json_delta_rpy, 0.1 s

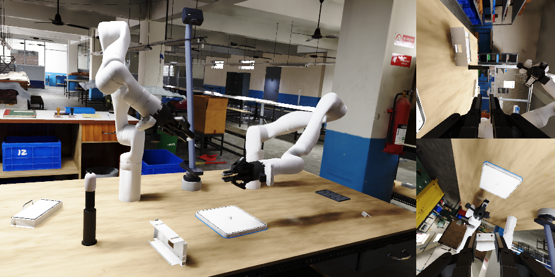R 416 -244 354, 0 82 -57, -90 -25 -37, 30. L 430 -62 198, 0 -99 -11, 0 -11 99, 13. Camera 1456 -725 551, -86 47 -18, 47 88 8

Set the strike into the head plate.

{"right": {"position": {"x": 2.7, "y": 17.3, "z": -3.4}, "rotation": {"roll": 2.0, "pitch": 4.3, "yaw": -2.6}, "grip": 0.00}}
